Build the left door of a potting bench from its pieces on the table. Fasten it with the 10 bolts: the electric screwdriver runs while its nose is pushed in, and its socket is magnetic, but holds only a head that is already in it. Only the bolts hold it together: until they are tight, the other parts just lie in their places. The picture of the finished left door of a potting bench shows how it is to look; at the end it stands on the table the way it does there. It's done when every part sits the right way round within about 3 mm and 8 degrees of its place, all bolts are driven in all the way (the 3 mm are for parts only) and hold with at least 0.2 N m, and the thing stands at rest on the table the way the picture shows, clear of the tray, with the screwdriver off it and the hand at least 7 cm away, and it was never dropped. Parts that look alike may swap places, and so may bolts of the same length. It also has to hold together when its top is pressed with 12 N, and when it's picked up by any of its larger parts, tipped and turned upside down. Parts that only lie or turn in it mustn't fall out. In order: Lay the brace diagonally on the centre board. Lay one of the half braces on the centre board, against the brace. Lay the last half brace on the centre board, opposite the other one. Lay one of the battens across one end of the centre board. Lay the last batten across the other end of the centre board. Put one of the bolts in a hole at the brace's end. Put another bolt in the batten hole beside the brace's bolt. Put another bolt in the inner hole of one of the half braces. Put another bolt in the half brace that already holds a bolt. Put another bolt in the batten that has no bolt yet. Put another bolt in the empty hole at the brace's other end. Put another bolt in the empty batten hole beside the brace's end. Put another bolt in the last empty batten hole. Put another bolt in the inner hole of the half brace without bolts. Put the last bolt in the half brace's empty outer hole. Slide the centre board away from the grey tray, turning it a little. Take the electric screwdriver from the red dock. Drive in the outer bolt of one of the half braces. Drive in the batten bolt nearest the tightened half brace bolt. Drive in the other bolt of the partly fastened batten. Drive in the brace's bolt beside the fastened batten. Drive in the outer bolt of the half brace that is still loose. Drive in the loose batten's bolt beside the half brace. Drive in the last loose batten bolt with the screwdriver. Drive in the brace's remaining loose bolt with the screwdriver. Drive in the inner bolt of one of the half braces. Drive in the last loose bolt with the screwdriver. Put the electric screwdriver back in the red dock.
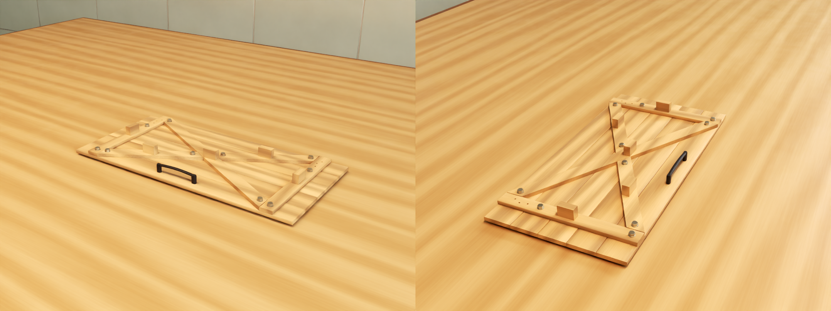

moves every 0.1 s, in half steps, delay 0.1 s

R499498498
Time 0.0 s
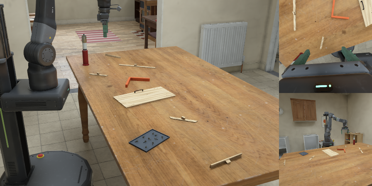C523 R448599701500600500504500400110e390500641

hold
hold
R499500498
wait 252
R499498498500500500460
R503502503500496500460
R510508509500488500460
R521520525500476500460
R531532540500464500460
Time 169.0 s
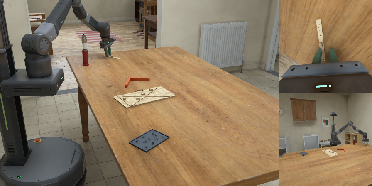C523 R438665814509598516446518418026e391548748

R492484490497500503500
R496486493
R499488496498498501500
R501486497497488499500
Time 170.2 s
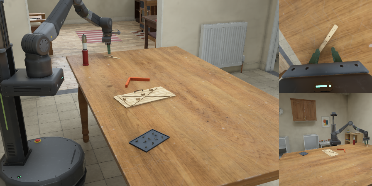C523 R441658813504600508514508401040e392547747

R511490501492434501500
R511490501492434501500
R510490499494436500500
R508490497494442502500
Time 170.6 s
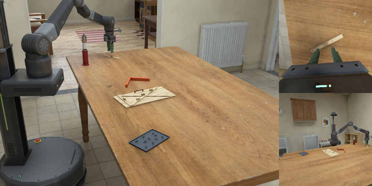C523 R444656813502600503559501420040e394550747

R508490497496450501500
R504494499498464501500
R502496499498478501500
hold
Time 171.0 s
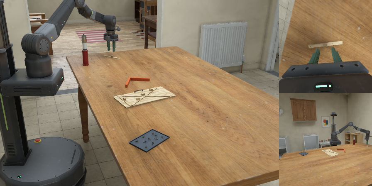C523 R445654813501600501582500443040e395551748

hold
hold
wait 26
R499500498500500500491
R499504498
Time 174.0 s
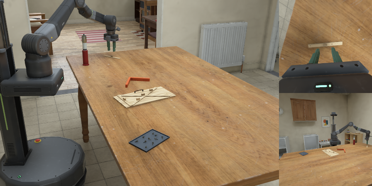C523 R445654813501600500583500444040e395552748

R498510501
R498520501
R498530501
R498534501
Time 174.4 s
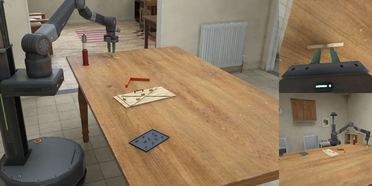C523 R445657814500600500583500444031e396554749

R498532501
R500524500
R502514499
R501508497
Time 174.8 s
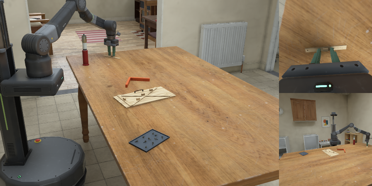C523 R445665814501600500583500444031e397558751

R499504498
R499502498
hold
R497498499500500500479
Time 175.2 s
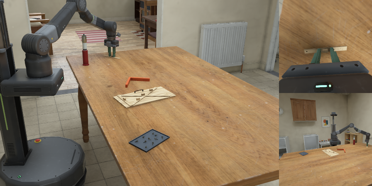C523 R446666814501600500583500444031e397559751

R497498499
hold
hold
R499498498
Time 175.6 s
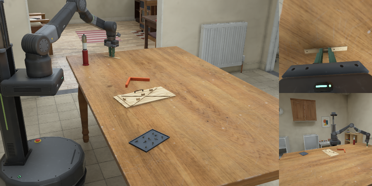C523 R446666814500600500583500444017e397559751

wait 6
R499496498
R499490498
R497480499
R497466499
R500456500
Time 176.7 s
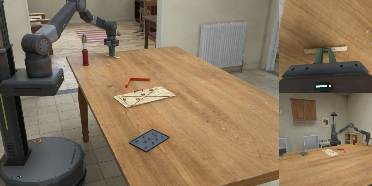C523 R446664814500600500583500444017e397558751

R502452499
R500454500
R499466498
R499478498
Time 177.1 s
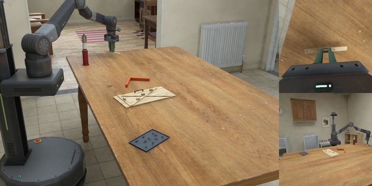C523 R446655814501600500583500444017e396553749

hold
hold
hold
hold
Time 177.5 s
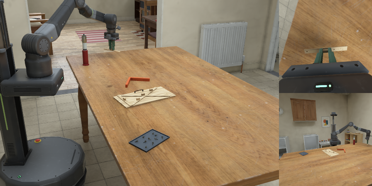C523 R446652814500600500583500444017e396552748

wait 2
B501497500
B503490500
B506482500
B509475500
B512469500
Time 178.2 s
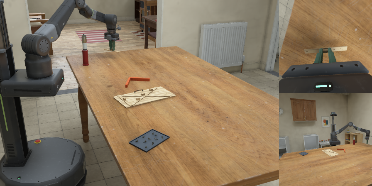C523 R447653812501600500583500444017e397552744

B514462500
B517455500
B518450500
B520445500
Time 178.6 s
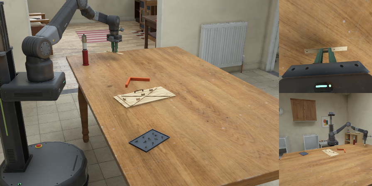C523 R454652795501600500583500444017e403552729

B521441500
B523437500
B524435500
B525433500
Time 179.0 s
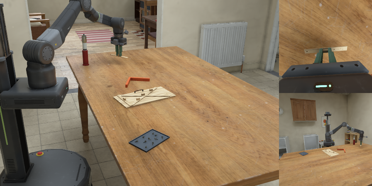C523 R464652770501600500583500444017e413552704

B525432499
B524432499
B524433500
B524435500
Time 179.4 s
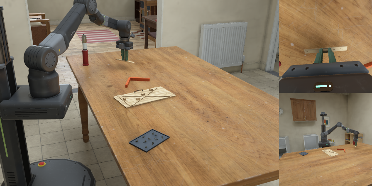C523 R476652741500600500583500444017e425552675

B523437500
B522440500
B521444500
B519449500
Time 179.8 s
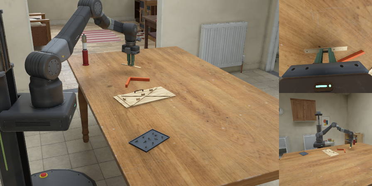C523 R487652715500600500583500444017e436552649

B516454500
B514460500
B512467500
B510474500
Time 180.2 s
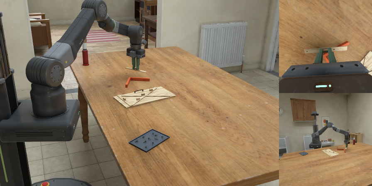C523 R495652695500600500583500444017e444552629

B507481500
B504488500
hold
hold
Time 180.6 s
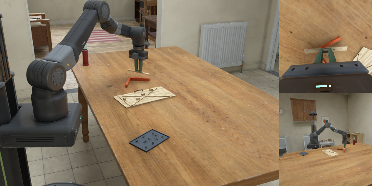C523 R499652686500600500583500444017e448553620

hold
hold
hold
hold
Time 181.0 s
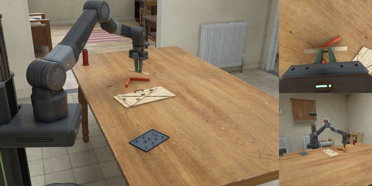C523 R498653686500600500583500444017e448552620

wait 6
R504496492500502500500
R511496483500504500500
R525494468500508500500
R538496451500514500500
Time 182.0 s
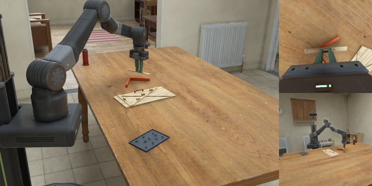C523 R500652685500600500582500443017e449552619

R550494435500518500500
R556490422499522498500
R560490416499524498500
R562490415499522498500
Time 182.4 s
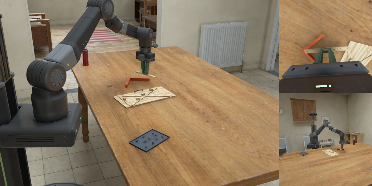C523 R510651672501600500574500433017e454547613

R564492415500522500500
R564490415500524500500
R561490418499524498500
R554492422499522498500
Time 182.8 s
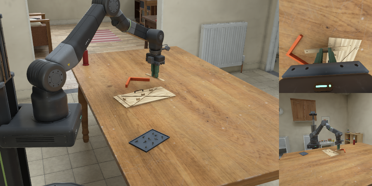C523 R524650654501600500562500421017e462543604

R543504435499516498500
R533518449499512498500
R519530468500508500500
R506536485500504500500
